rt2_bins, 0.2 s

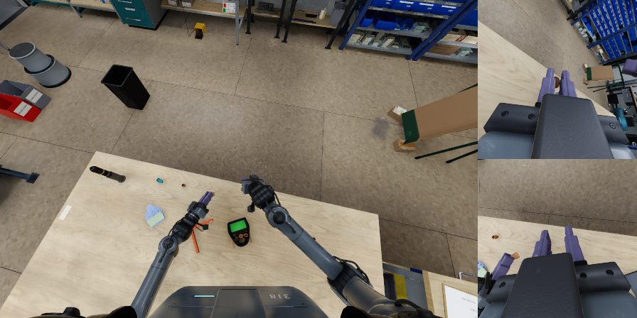R 403 -41 216, 52 21 -83, 8 -98 -20, 26. L 343 155 127, 82 -45 -34, -15 -76 63, 13. Base. Head 0 69. Camera 216 0 970, 36 0 -93, 0 -100 0

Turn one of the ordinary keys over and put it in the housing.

0 112 145 124 147 121 144 184 120 126 134 90 119 119 235 128 128 128 128 128
